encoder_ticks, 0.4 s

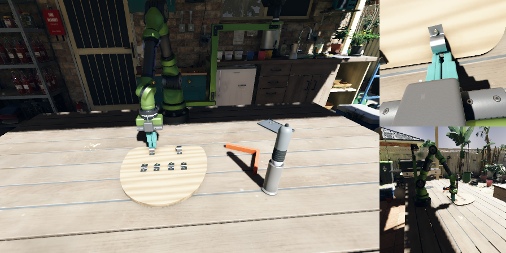R joints 17 18 0 132 -6 31 -25, 299 -87 28, 5 0 -100, -1 -100 0, 6. Camera 906 29 422, -88 5 -47, 7 100 -2
2243,2255,2053,3553,1975,2400,1764,6

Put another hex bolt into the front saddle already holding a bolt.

2245,2263,2053,3547,1977,2396,1762,5
